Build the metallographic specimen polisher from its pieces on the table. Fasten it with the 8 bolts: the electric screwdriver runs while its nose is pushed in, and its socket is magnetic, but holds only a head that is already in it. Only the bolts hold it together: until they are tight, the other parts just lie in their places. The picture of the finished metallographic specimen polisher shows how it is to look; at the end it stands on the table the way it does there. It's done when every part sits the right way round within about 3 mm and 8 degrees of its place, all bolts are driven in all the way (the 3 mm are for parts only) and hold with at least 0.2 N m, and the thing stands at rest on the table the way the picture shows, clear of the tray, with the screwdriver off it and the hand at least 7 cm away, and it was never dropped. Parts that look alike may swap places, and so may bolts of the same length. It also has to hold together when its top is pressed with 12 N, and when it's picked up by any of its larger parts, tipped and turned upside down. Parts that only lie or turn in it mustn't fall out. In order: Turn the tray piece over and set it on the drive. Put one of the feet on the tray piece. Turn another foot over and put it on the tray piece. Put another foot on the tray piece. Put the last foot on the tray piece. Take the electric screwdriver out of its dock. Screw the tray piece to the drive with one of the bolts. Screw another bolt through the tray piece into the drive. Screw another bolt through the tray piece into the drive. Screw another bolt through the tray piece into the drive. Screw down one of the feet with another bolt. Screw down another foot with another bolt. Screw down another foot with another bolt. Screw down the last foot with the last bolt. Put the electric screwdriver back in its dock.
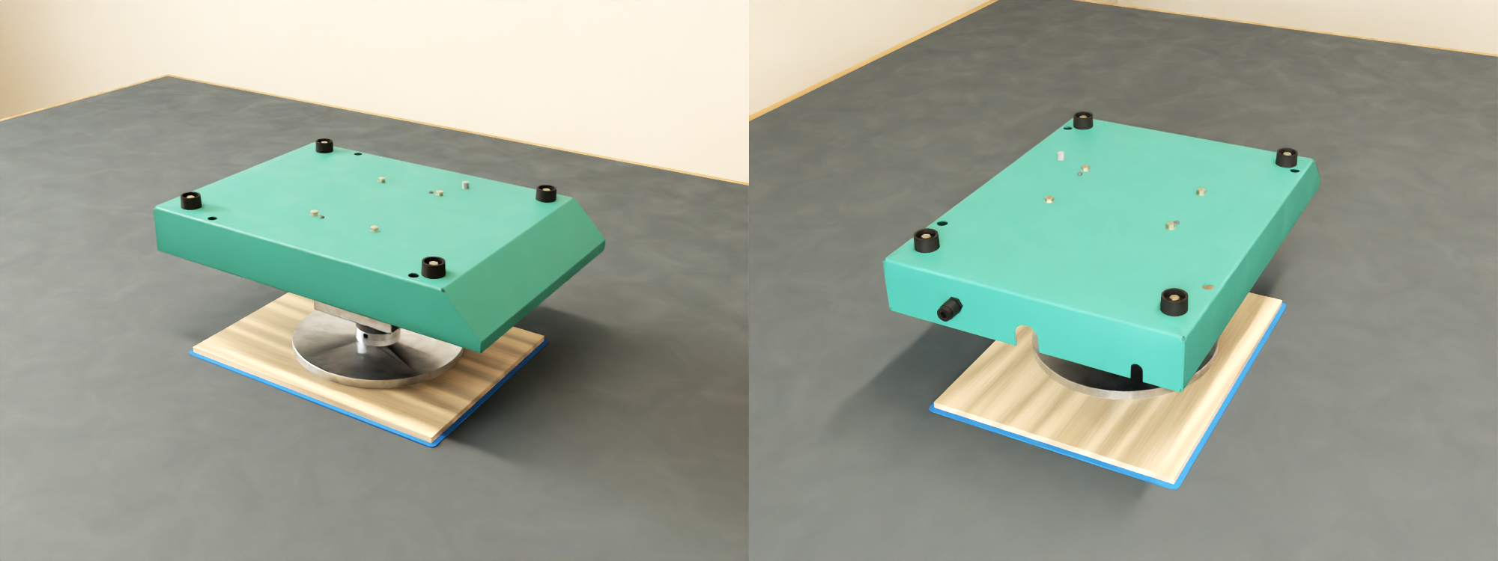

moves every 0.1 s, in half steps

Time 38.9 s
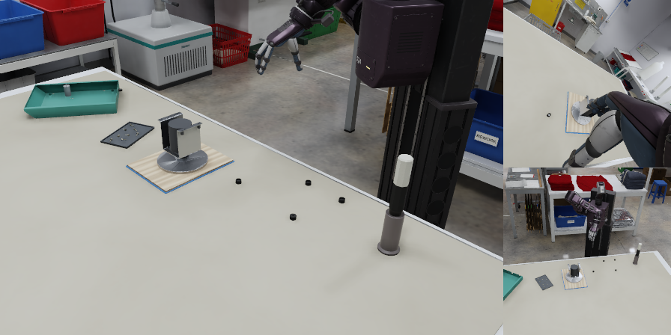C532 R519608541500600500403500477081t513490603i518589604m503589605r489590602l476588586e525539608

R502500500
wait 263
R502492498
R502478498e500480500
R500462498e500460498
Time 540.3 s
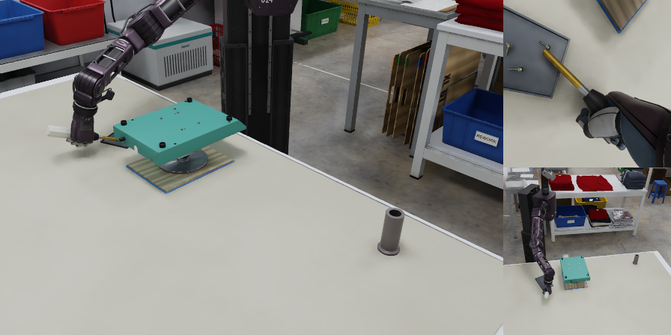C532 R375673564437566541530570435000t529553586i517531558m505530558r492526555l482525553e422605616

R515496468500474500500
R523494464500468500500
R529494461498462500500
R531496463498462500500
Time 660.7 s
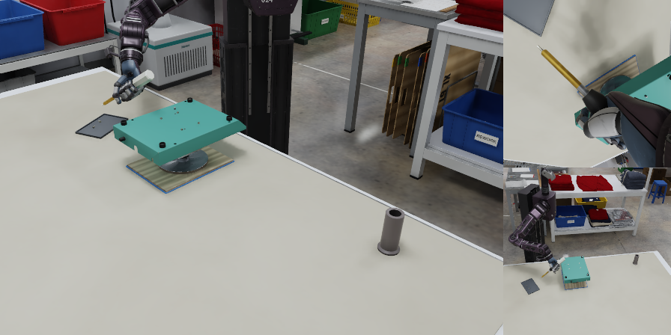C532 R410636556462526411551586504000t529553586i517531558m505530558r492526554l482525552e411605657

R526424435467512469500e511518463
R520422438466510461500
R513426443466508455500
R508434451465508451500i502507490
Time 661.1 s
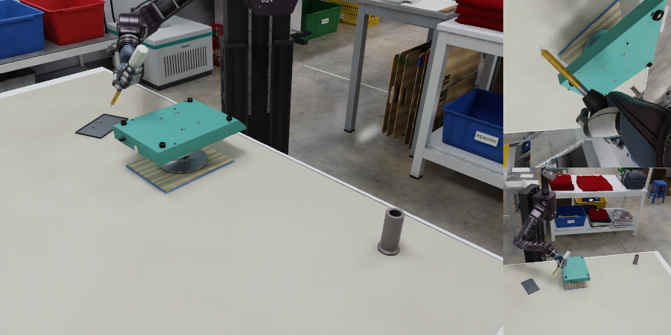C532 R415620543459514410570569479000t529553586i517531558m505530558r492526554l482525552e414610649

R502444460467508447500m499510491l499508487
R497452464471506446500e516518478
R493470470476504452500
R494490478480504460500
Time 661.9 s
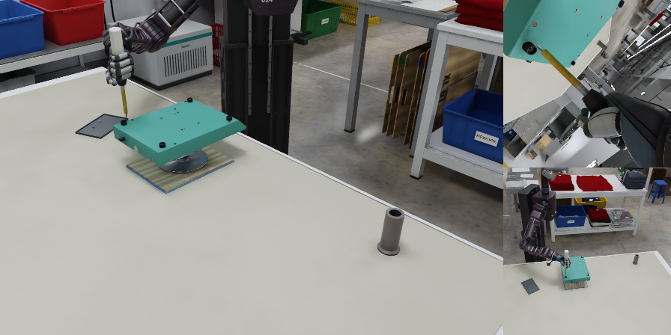C532 R413611531459508409591514460000t530553586i517531558m504530558r492526554l481525552e421618643

R504500502
Ri500508490
hold
hold
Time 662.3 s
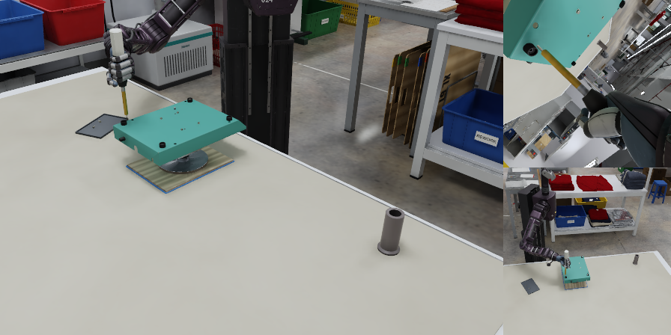C532 R414612531459508409591514460000t529553586i516531558m504530558r492526554l482525552e421618643

Rm500510491
hold
Rl500509486
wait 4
Ri501507490
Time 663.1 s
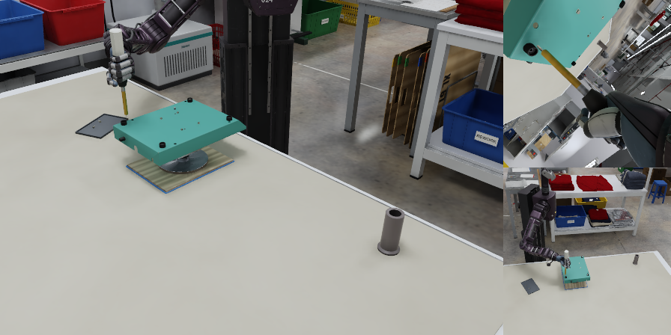C532 R414612531459508409591514460000t529553586i516531558m504530558r492526554l482525552e421618643

hold
hold
Rm500510490
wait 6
R500498498
R497498494
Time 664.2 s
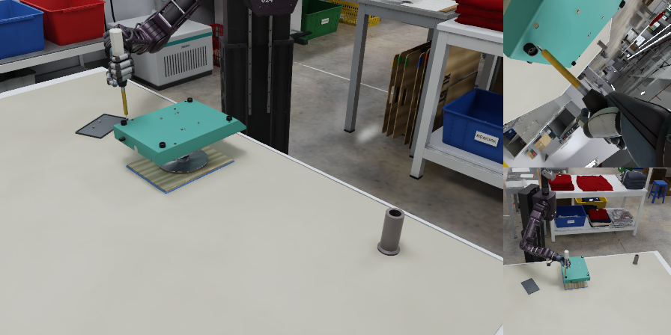C532 R414612531459508409591514460000t529553586i517531558m505530558r492526554l482525552e421618643

R497498492i502508491
R497498490
R497500492m500510491
R497500494
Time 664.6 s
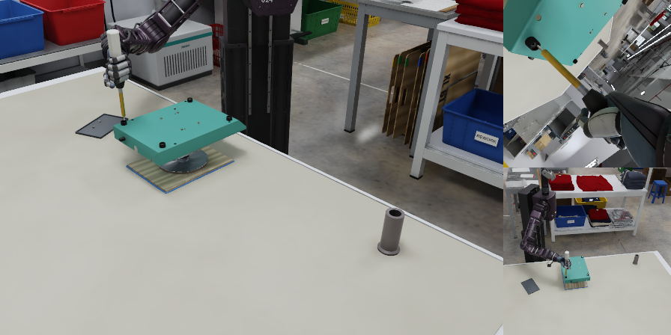C532 R412612529459508409591514460000t530553586i517531558m505530558r492526554l482525552e421617641

R500502498
R502502502i501508490
R502502502
R502502502
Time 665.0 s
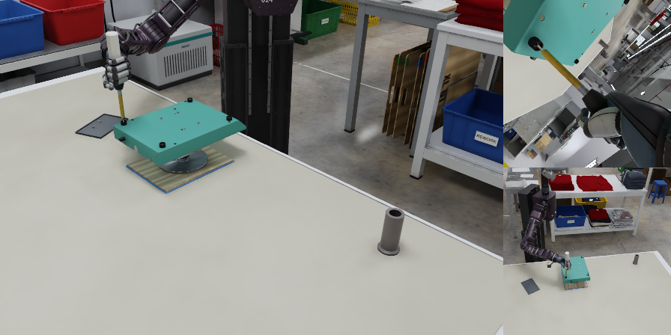C532 R412613529459508409591514460000t530553586i517531558m505530558r492526554l482525552e422617641

hold
R504500502i500508490l500509487
R504500500
hold
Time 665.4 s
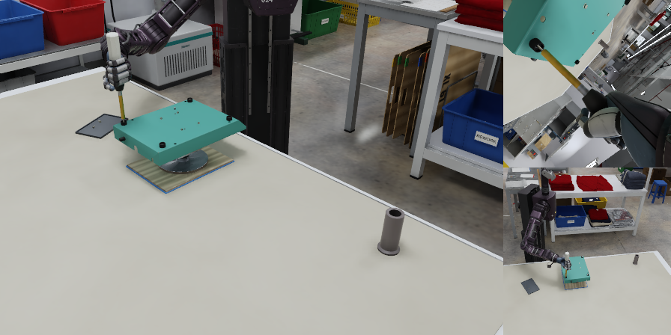C532 R412614528459508409591514460000t529553586i516531558m505530558r492526554l482525552e422618641

R502500500
R502502500r499511490
hold
R502500500
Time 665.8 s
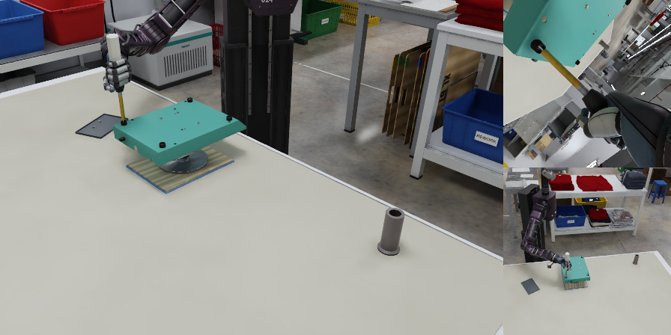C532 R412615528459508409591514460000t529553586i516531558m505530558r492526554l482525552e422618641

R502498500
R502496500
hold
R502500502
Ri501508491
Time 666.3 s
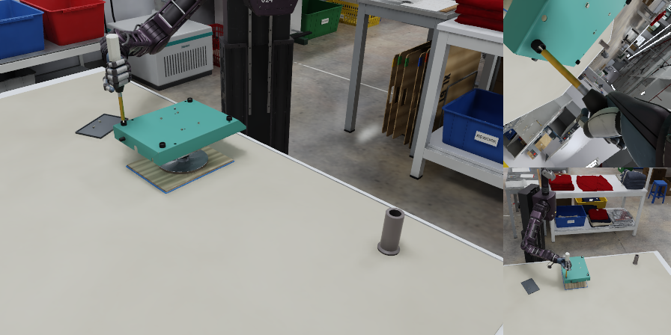C532 R412615528459508409591514460000t529553586i516531558m505530558r493526554l482525552e422618640

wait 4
Rm499510491
R502498502
R502500504
Rl499508487
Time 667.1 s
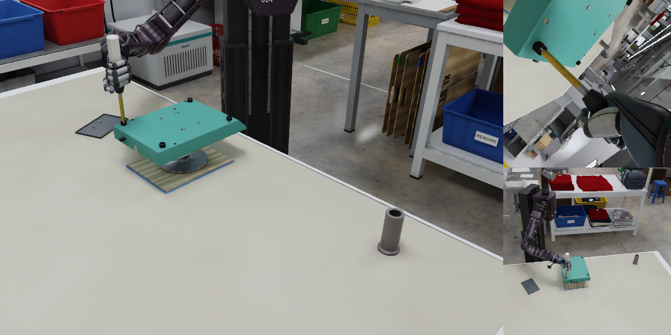C532 R412615528459508409591514460000t529553586i517531558m504530558r493526554l482525552e422618641

R504500502
R504500500i502507490
hold
R502500500
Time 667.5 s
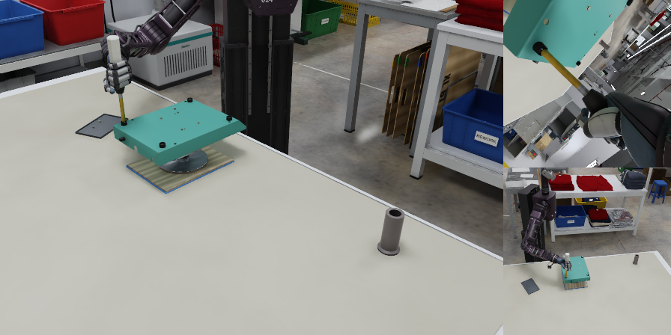C532 R412616528459508409591514460000t529553586i517531558m504530558r493526554l481525552e422618641

R502502500r499510489
hold
R504504500m500510490l500509487
Ri501508490
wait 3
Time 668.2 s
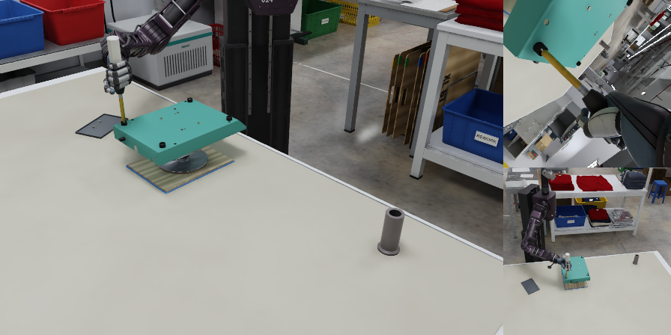C532 R412616528459508409591514460000t529553586i516531558m505530558r493526554l482525552e422618640

Ri500508490m500510491
hold
R502504500
Rl500509487
R504506500
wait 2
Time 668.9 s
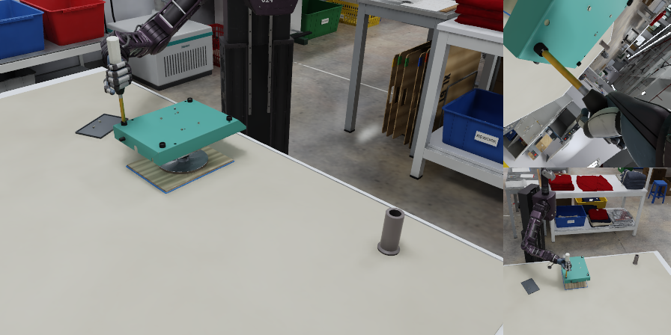C532 R412616528459509409591514460000t529553586i516531558m505530558r493526554l482525552e422618640

Rr498511490
Ri501508490
R502506500
Rr499511490
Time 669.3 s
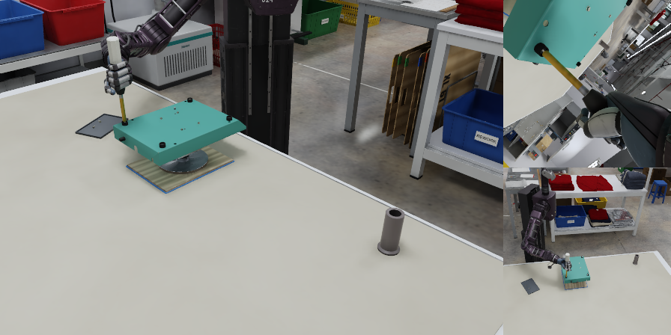C532 R412616528459509409591513460000t529553586i516531558m505530558r492526554l482525552e422618640

hold
hold
R502506500
hold
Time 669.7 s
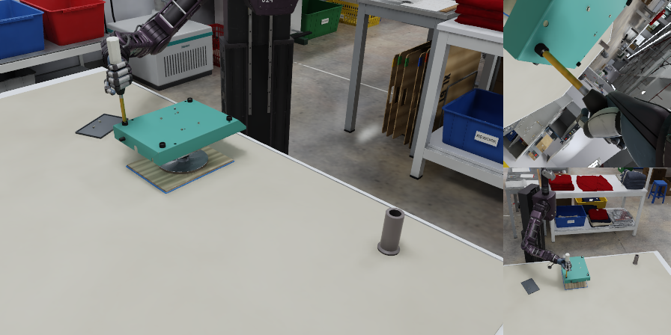C532 R412616528459509409591513460000t529553586i516531558m505530558r492526554l482525552e423618640

Ri502508491
hold
hold
hold
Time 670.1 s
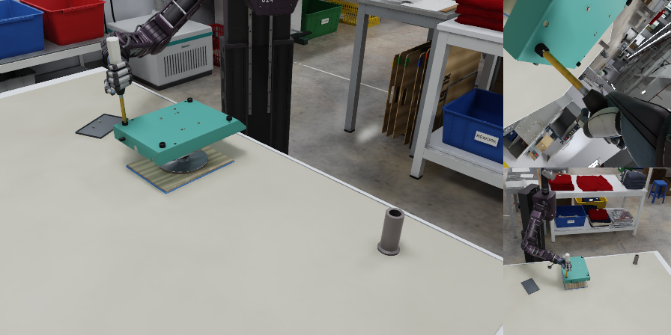C532 R412617528459509409591513460000t529553586i517531558m505530558r492526554l482525552e423618640

hold
hold
hold
Ri501507490e489490507
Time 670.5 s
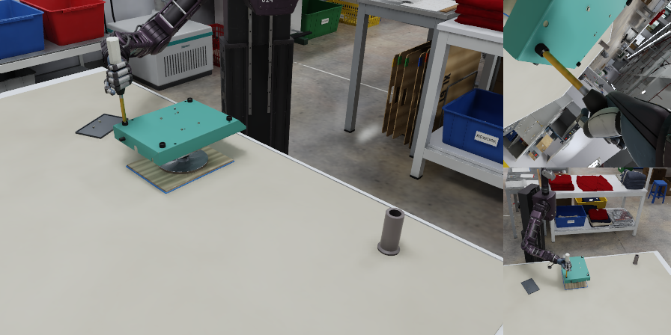C532 R412616528459509409591513460000t529553586i517531558m505530558r492526554l482525552e423618640

hold
Rr499511490
hold
hold
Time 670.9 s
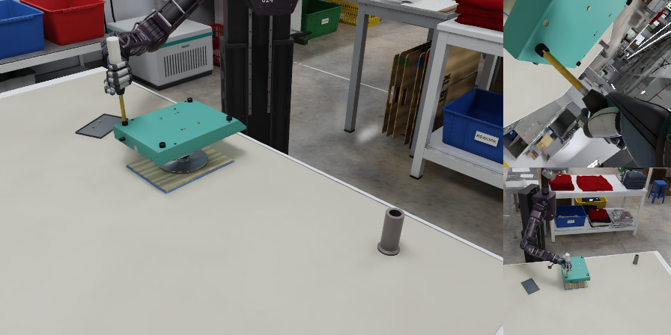C532 R412616528458509409591513460000t529553586i517531558m505530558r492526554l482525552e421617641

Ri500508490
R500506500
R498506500
R498506500
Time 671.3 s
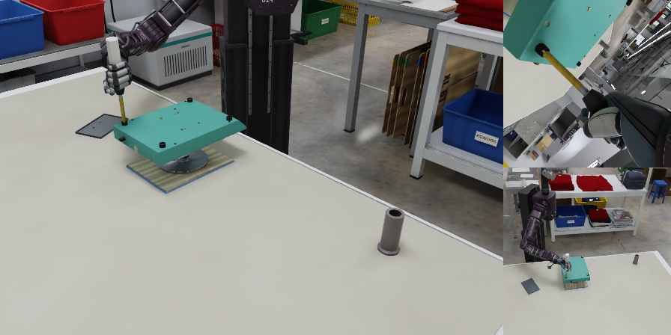C532 R412617528459509409591513460000t529553586i516531558m505530558r492526554l482525552e421617641

hold
hold
R502506498
R504506500
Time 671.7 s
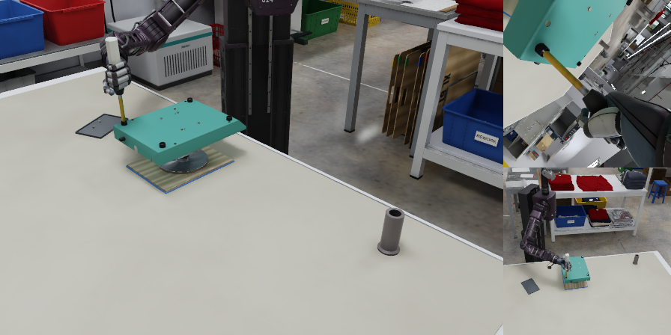C532 R412617528459509409591513460000t529553586i516531558m505530558r492526554l482525552e421617641

hold
R502506502i501507490
R500506502
R500506502
